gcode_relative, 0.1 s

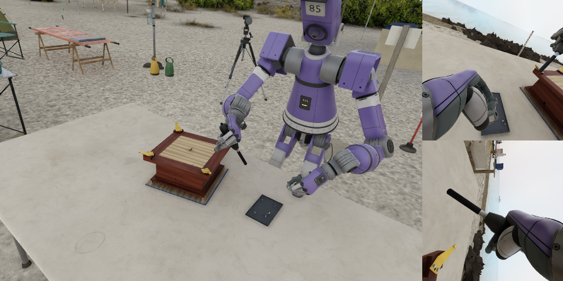R 649 -82 263, 77 -29 -56, 47 86 20, 0, tips 12 50 118, 20 32 117, 7 41 73, -10 38 70. L 475 138 126, 2 -78 -62, -98 -12 13, 0, tips 17 -39 106, 19 -51 108, 7 -44 69, -10 -41 60. Base. Camera 1339 376 763, -71 -50 -49, -61 79 7

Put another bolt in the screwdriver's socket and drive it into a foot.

T1 G91 G1 X-7.3 Y21.8 Z-5.0 A2.1 B0.6 C1.7 S0.0
T2 G91 G1 X1.7 Y-0.4 Z6.4 A-4.2 B0.6 C1.2 S0.0
